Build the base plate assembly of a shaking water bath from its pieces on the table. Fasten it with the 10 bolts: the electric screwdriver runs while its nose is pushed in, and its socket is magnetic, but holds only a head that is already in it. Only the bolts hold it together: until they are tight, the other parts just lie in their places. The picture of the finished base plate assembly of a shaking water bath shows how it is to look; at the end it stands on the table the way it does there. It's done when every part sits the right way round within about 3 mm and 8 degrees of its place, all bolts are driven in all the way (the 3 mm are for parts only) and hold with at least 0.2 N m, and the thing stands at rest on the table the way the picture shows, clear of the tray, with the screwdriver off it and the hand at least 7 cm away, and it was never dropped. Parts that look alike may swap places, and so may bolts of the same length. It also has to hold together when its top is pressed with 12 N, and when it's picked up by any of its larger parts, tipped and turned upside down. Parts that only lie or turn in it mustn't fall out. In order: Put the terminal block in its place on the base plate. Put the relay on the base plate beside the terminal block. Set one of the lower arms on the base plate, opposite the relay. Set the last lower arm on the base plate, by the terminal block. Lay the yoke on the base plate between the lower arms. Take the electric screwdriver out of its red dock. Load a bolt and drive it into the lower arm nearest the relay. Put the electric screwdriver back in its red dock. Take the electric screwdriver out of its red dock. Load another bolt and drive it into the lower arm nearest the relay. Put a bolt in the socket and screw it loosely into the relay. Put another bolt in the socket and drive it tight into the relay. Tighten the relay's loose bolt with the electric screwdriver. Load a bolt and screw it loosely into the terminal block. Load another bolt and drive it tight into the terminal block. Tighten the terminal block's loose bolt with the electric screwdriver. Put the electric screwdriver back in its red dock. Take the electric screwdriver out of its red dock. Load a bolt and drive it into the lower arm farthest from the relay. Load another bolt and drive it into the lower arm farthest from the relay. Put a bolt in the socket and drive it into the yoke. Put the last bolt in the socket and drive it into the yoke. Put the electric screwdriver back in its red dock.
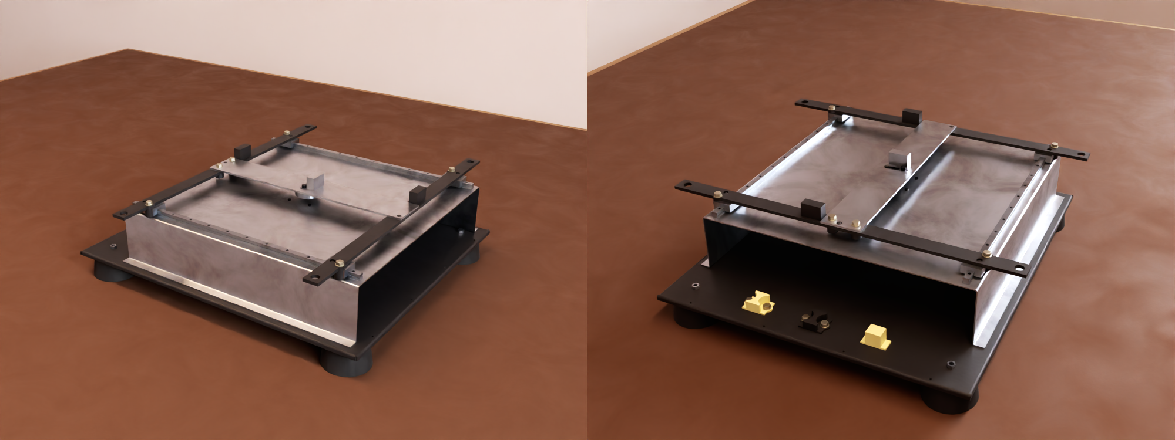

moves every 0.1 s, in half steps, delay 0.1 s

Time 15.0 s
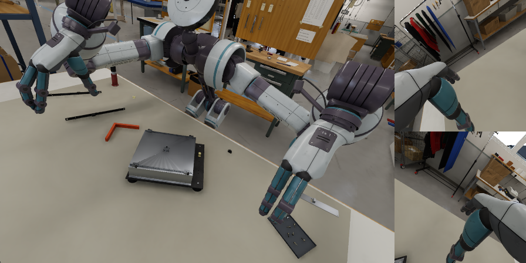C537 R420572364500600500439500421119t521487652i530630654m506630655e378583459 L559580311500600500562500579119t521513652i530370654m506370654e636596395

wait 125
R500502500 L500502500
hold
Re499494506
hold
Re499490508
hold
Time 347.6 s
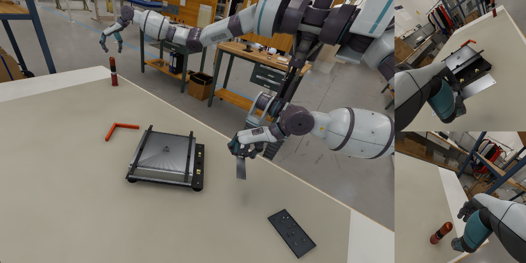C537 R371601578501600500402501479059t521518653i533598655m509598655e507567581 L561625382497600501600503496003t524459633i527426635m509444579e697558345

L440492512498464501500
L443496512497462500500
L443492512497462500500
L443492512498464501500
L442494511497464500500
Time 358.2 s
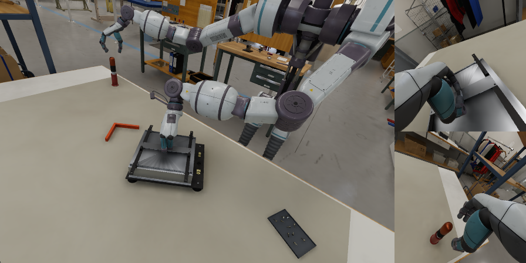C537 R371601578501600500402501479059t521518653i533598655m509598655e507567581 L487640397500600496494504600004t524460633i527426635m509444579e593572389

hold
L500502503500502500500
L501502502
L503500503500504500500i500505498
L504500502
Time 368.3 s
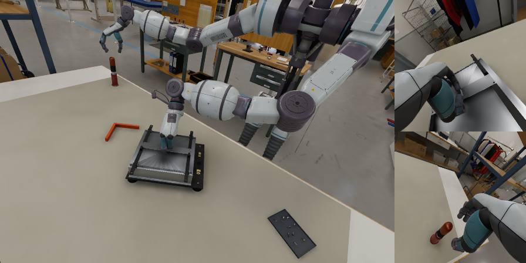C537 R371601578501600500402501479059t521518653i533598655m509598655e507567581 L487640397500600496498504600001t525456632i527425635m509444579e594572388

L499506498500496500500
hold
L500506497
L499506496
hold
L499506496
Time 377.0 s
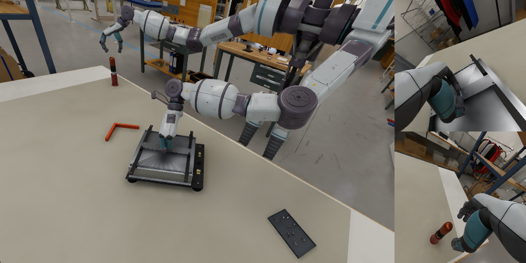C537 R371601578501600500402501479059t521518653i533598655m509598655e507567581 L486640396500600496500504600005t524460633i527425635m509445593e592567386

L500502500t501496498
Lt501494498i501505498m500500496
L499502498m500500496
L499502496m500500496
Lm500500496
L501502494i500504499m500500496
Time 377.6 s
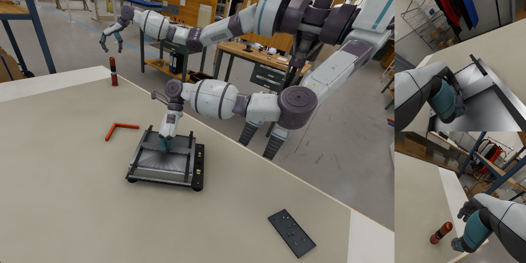C537 R371601578501600500402501479059t521518653i533598655m509598655e507567581 L486640396500600496500504600002t524459632i527427634m509446586e592567386

Lm500500496
Lm500500496
L500502497m500499497
hold
Lm500499499
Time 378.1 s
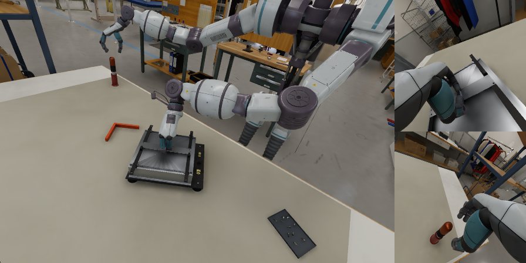C537 R371601578501600500402501479059t521518653i533598655m509598655e507567581 L486640396500600496500504600003t524459633i527427635m509445580e592567385

Lm500499499
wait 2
Lt500496499i500503499
Lt500499500i500501500
Lt500501500i500499500
hold
Lt500502500i500498500
Li500498500
Lt500504500i499496500
Lt500505500i499495500
hold
Lt500504501i499497500
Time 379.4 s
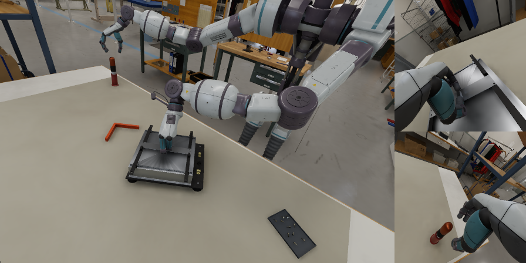C537 R371601578501600500402501479059t521518653i533598655m509598655e507567581 L486640396500600496500504600009t524463632i526423634m509444579e592567385

hold
Lt500501501i500499501m500502514
Lt500498500i500502500m500502513
Lt500495499i501505499m500501508
Lt501492498i502508497m500500497
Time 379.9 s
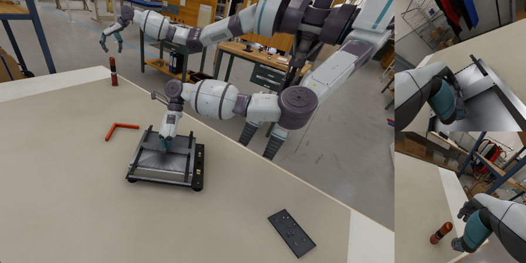C537 R371601578501600500402501479059t521518653i533598655m509598655e507567581 L486640396500600496500504600011t524465633i526421635m509446590e592567385

L500500500i501505498m500500496
L500500500t500502502i499495502m500500504
Lt499503502
Lt499504502
L500492500
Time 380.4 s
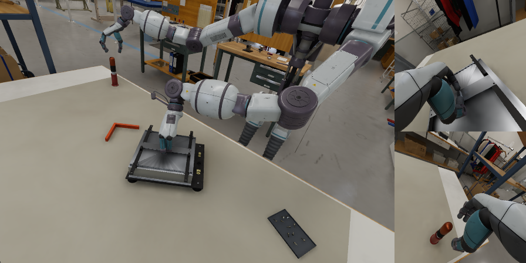C537 R371601578501600500402501479059t521518653i533598655m509598655e507567581 L486640396500600496500504600008t524462633i526421635m509446592e592567385

L501482502
L504466502e500484484
L509456505t500499500
L518454509
L522458511
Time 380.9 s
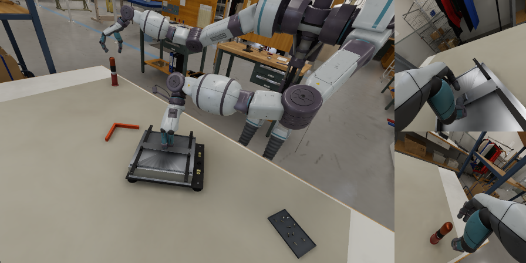C537 R371601578501600500402501479059t521518653i533598655m509598655e507567581 L488632397500600496500504600010t524464634i526420636m509446593e593564382

L518466509
L512476506
L505488503
hold
hold
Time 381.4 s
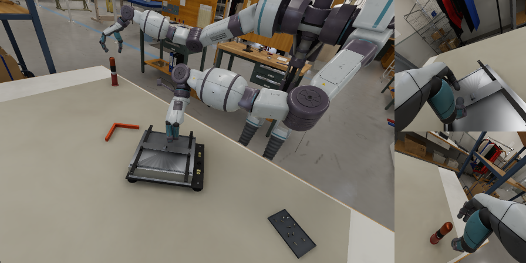C537 R371601578501600500402501479059t521518653i533598655m509598655e507567581 L491625398500600496500504600010t524463634i526420636m509446593e595563379

hold
hold
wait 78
Li500501500
L507502497500502500500t500496500i500505500e507494489
L520504489500504500500
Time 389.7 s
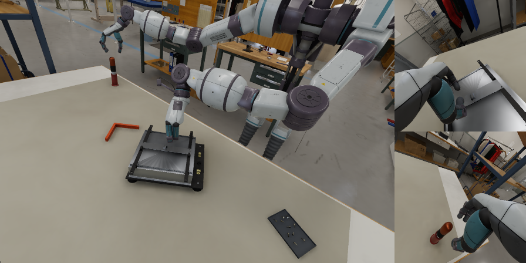C537 R371601578501600500402501479059t521518653i533598655m509598655e507567581 L491625398500600496500504600009t524463634i526420636m509446593e595563379

L538506477502506499500
L555512466502510499500t500501499i500501499
L567512459501514502500t501498498i501504498m500500498e573502441
L578514453501516502500t501494497i501507497m500501496
L584512448502516499500t501492496i502509496e591494434
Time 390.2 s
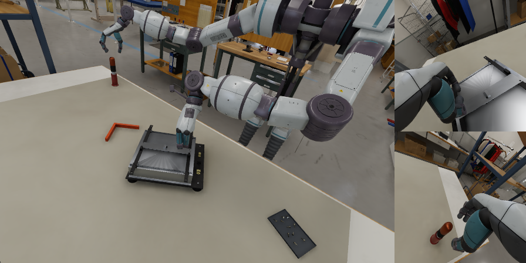C537 R371601578501600499402501479059t521518653i533598655m509598655e507567581 L503627392500600496508504600004t524460633i527425635m509446593e607563368

L587516448503516497500t499500501i499497501m500500499
L585512450502516499500i499495503m500499503e597488442
L588514450502516499500t499504503
L588514450502516499500e603482453
L590516449502516499500
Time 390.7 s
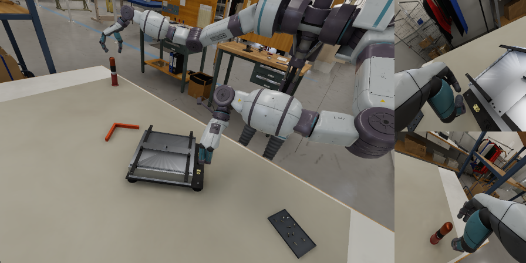C537 R371601578501600499402501479059t521518653i533598655m509598655e507567581 L528631376500600497525503597001t524458633i527426635m509446592e634561352

L587514448502516499500e608476462
L587516448502516499500
L584516448502518499500e608472475
L584516448503518500500
L583512446503516500500e608468485
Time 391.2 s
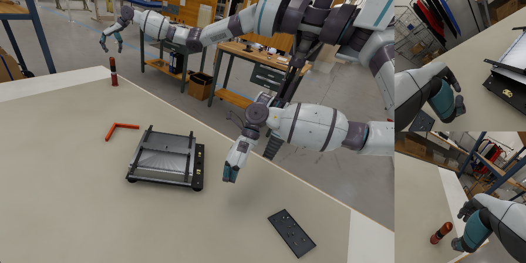C537 R371601578501600499402501479059t521518653i533598655m509598655e507567581 L552636362500600498541502591001t524458633i527426636m509446592e663555342

L585514447502516499500
L585510450500516500500e604466496
L586512454501516502500
L586512454503516500500e603464507
L590516449502516499500
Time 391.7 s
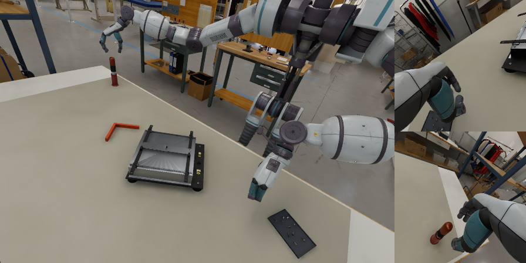C537 R371601578501600499402501479059t521518653i533598655m509598655e507567581 L575639348500600498554502584001t524458633i527426636m509446592e692546340

L588516447500516500500e596462518
L589516451503516500500
L588514453503516500500
L590518456503516500500e581466524
L581514458501516502500
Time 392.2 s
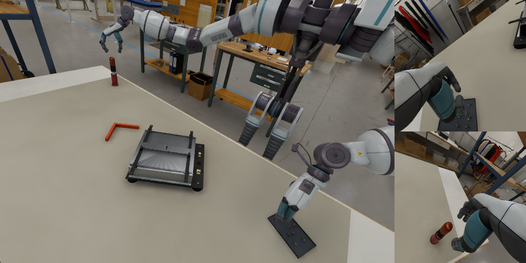C537 R371601578501600500402501479059t521518653i533598655m509598655e507566581 L600643335500600499567500574001t524458633i527426636m509446592e718537345

L570508462500514500500
L552506469500510500500
L534506475500506500500
L517504486
L506500495
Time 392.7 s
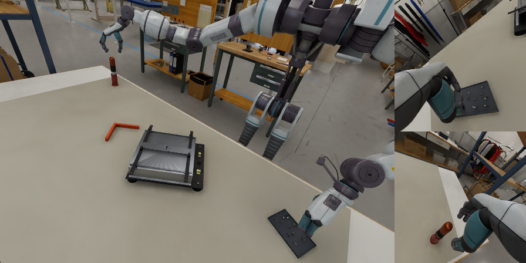C537 R371601578501600500402501479059t521518653i533598655m509598655e507567581 L614646326500600499574500567001t524458633i527426636m509446592e732530350

L502500499
hold
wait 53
R500502497
R498510488
R495522478
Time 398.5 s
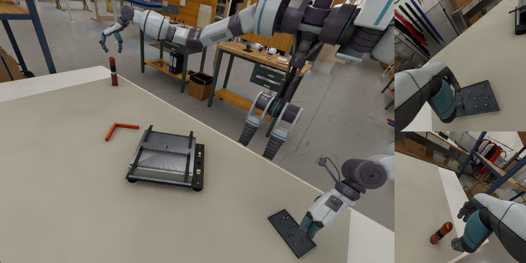C537 R371601578501600500402501479059t521518653i533598655m509598655e507567581 L615646326500600499574500567001t524458633i527426636m509446592e732530350

R495538471
R493552469
R495564481
R498572494
R502576499
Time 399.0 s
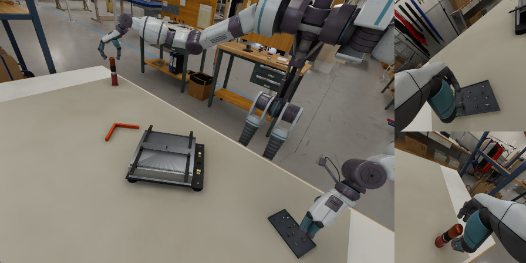C537 R370613572501600500402501479059t521518653i533598655m509598655e507570577 L615646326500600499574500567001t524458633i527426636m509446592e732530350

R501570502500500503500
R501564502
R502556499
R499536498
R500520500
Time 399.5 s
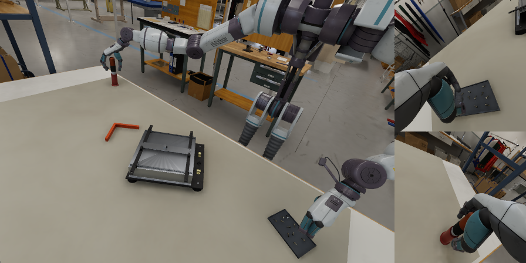C537 R370631572500600499402500479059t521518653i533598655m509598655e508576573 L615646326500600499574500567001t524458633i527426636m509446592e732530350

R501514502
R503512500
hold
R500502500
hold
